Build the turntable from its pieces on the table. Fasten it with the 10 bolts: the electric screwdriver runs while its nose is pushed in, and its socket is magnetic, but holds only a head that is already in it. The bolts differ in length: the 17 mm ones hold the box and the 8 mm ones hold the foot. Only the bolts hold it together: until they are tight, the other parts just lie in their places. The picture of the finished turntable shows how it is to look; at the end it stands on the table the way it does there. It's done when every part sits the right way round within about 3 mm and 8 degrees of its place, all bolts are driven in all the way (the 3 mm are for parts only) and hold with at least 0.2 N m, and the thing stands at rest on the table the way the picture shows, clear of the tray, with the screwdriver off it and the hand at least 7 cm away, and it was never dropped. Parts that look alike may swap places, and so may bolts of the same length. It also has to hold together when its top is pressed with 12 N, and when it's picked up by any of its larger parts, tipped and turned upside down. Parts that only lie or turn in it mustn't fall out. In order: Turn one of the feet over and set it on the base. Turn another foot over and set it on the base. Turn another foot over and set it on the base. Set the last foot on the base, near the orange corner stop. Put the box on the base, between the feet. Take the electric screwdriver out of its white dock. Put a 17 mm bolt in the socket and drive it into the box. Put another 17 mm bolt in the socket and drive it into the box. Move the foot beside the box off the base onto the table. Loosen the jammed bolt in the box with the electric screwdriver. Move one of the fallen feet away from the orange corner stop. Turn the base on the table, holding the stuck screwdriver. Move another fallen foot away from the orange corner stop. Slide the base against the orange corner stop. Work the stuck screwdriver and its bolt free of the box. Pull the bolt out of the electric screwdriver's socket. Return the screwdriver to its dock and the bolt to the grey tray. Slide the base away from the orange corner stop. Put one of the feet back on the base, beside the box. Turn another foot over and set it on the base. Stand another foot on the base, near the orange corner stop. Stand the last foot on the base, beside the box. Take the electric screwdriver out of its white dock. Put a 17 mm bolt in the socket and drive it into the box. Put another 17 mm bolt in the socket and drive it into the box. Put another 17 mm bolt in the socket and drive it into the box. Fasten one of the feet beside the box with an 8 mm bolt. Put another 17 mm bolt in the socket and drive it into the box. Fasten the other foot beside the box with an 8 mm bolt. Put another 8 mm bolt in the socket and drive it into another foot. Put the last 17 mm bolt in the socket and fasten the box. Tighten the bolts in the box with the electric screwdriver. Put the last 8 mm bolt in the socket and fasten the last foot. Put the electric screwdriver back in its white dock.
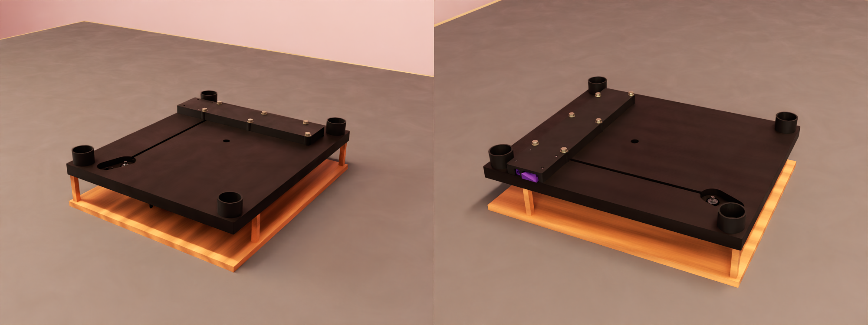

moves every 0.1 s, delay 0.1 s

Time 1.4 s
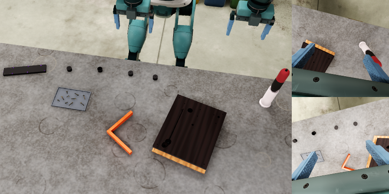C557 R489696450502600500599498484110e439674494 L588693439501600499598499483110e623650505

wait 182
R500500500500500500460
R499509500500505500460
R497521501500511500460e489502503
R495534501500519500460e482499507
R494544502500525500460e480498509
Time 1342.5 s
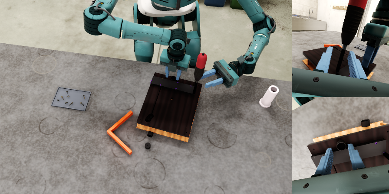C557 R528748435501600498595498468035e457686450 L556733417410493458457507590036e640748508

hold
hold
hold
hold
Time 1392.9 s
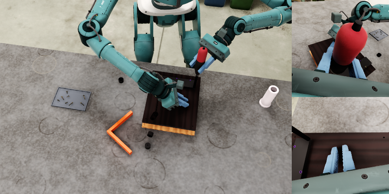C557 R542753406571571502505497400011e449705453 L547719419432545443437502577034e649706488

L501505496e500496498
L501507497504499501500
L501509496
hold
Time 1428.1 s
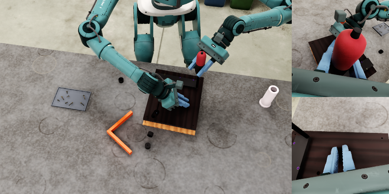C557 R542753406573568501505496400011e449707453 L545719416437556447437502577034e645702482

hold
hold
hold
hold
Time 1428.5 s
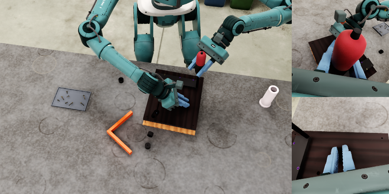C557 R542753406573568501505496400011e449707453 L545719416437556447437502577034e645702482

hold
hold
hold
hold
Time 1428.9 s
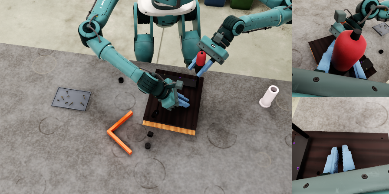C557 R542753406573568501505496400011e449707453 L545719416437556447437502577034e645702482

hold
hold
hold
hold
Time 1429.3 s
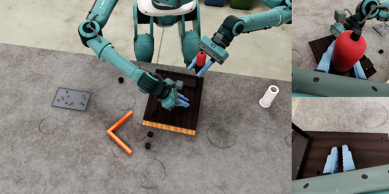C557 R542753406573568501505496400011e449707453 L545719416437556447437502577034e645702482

L499503497500500501500
hold
hold
hold
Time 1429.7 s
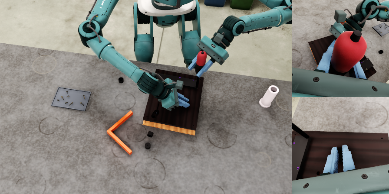C557 R542753406573568501505496400011e449707453 L545719416437556447436501577034e645702482

hold
hold
hold
hold
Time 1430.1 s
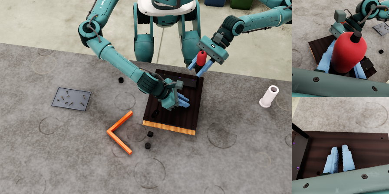C557 R542753406573568501505496400011e449707453 L545719416437556447437502577034e645702482

hold
L497503496500500500500
L495503495500500500500
L495502495501500500500
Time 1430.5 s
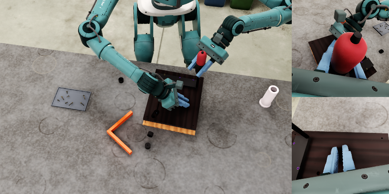C557 R542753406573568501505496400011e449707453 L545720416438558447437502577034e644702481

L496502496501500500500
hold
hold
hold
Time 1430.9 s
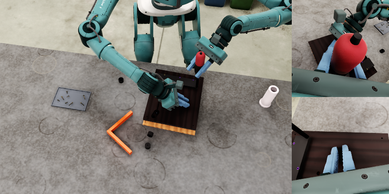C557 R542753406573568501505496400011e449707453 L544720415438559448437502577034e643701480

hold
L498502497
hold
hold
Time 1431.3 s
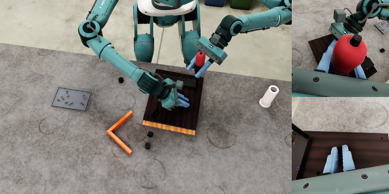C557 R542753406573568501505496400011e449707453 L544720415439560448436502577034e643701480

hold
hold
hold
hold
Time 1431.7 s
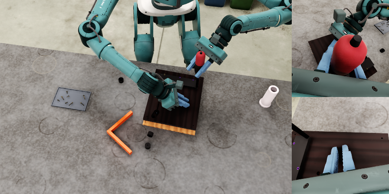C557 R542753406573568501505496400011e449707453 L544720415439560448437502577034e643701480

hold
L498502497
hold
hold
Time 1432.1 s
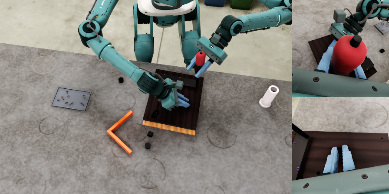C557 R542753406573568501505496400011e449707453 L544720415439559448436502577034e643701480

hold
hold
hold
L498502497
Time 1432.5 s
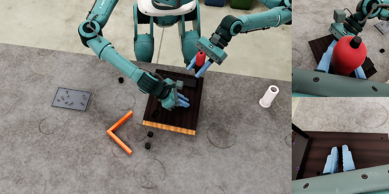C557 R542753406573568501505496400011e449707453 L544720415439560448436502577034e643701480

hold
hold
hold
hold
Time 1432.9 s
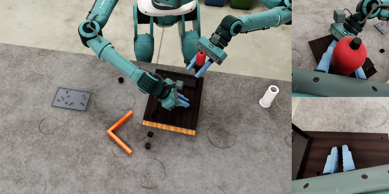C557 R542753406573568501505496400011e449707453 L544720415439560448437502577034e643701479

L497502496500500501500
L496503496500500499500
L495504496501500499500
L495503496501501500500
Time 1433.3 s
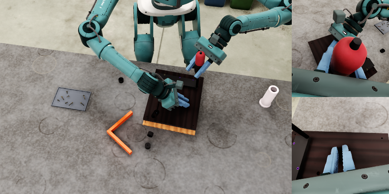C557 R542753406573568501505496400011e449707453 L543720415440561448436503577034e642701479

hold
L496503496500500500500
hold
hold
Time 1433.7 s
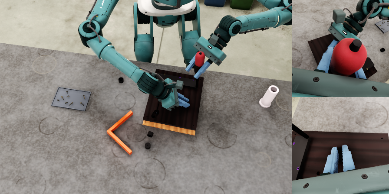C557 R542753406573568501505496400011e449707453 L543720415440562449437502577034e641700478

hold
hold
hold
hold
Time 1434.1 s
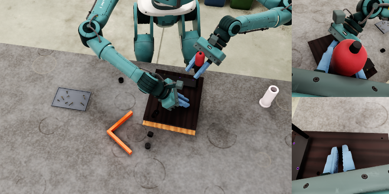C557 R542753406573568501505496400011e449707453 L543720415440561449437503577034e641701478

hold
hold
hold
hold
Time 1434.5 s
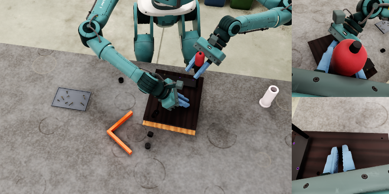C557 R542753406573568501505496400011e449707453 L543720414440561449437503577034e641701478

hold
hold
hold
hold
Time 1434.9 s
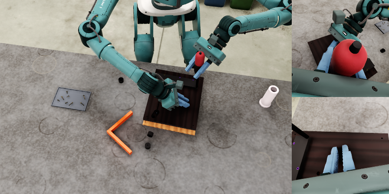C557 R542753406573568501505496400011e449707453 L543720414439561449437503577034e642701478

hold
hold
hold
L498503498
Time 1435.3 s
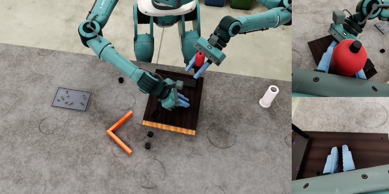C557 R542753406573568501505496400011e449707453 L543720414439561449437503578034e642701478

hold
hold
L496503496501500499500
L495503495501500498500
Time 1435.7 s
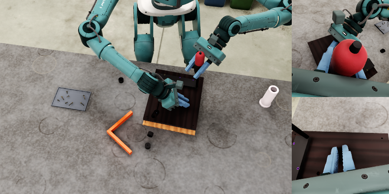C557 R542753406573568501505496400011e449707453 L543720414440561449437503577034e641701478

L494504495501500498500e494495494
L493504495
R497530504502499506500 L494503496501500498500
hold
